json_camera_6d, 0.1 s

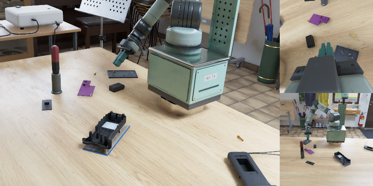R -111 -145 1692, -56 80 -21, -61 -24 75, 6. Camera 1405, 6 -91 -40
{"arm": {"position": [-0.111, -0.145, 1.692], "rotation": [-0.556, -0.547, -0.626, -0.615, -0.236, 0.752], "gripper": 0.006}}

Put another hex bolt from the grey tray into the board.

{"arm": {"position": [-0.111, -0.155, 1.644], "rotation": [-0.610, -0.412, -0.676, -0.705, -0.107, 0.701], "gripper": 0.000}}
